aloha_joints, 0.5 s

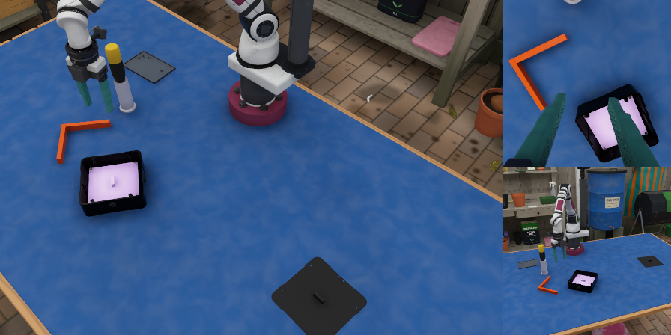R joints 26 30 94 -16 64 -66, 390 -180 160, 4 1 -100, -38 93 0, 52. Camera 776 697 961, -47 -44 -77, -68 73 0
[0.446, 0.521, 1.646, -0.272, 1.112, -1.148, 0.65]

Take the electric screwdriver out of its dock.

[0.648, 0.360, 1.658, -0.342, 1.299, -1.039, 0.72]
